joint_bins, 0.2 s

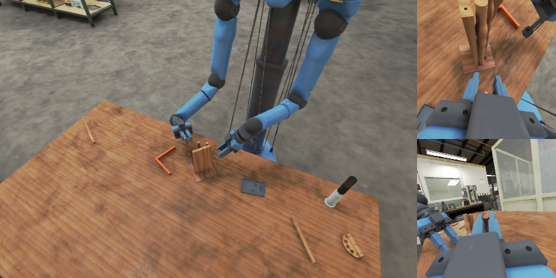R joints 27 2 68 111 -84 -113, 518 -210 948, 63 72 30, 75 -66 -1, 13. L joints -26 -1 100 25 -69 -41, 458 -61 862, 30 -55 -78, -89 -45 -3, 34. Torso joints 720. Base. Camera 1074 172 1724, -58 -29 -76, -43 90 -1

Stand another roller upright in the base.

123 124 145 113 143 141 0 128 128 128 128 128 128 93 128 128 128 128
